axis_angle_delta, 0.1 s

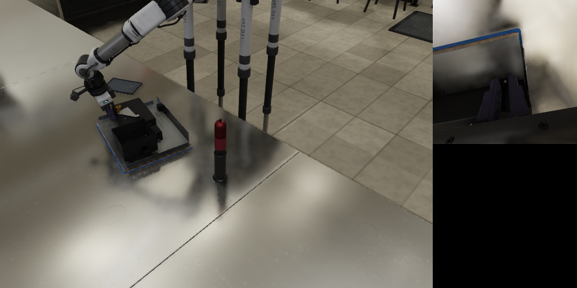R 702 -68 42, -18 7 -98, -39 -92 0, 12. Base. Camera 1401 910 856, -63 -44 -64, -58 82 0

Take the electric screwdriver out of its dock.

position: 0.0 0.0 0.1
base: 0.0 0.0 0.0
